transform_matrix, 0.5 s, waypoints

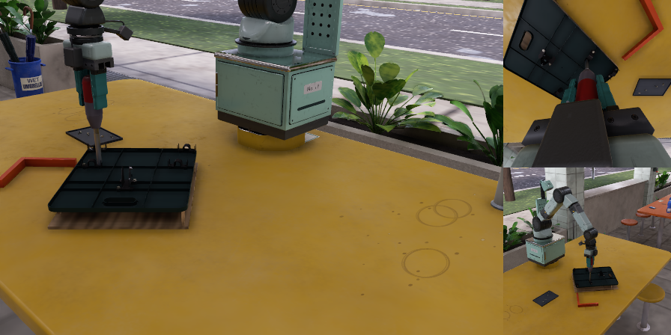R 500 -70 192, 0 0 -100, 13 -99 0, 35. Camera 1030 854 479, -69 -61 -39, -67 74 2
matrix: 0.992 0.129 0.002 0.500 0.129 -0.992 0.005 -0.070 0.003 -0.004 -1.000 0.192; gripper: 0.035

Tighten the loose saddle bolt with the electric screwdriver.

matrix: 0.992 0.128 0.006 0.500 0.128 -0.992 0.005 -0.070 0.007 -0.004 -1.000 0.193; gripper: 0.025
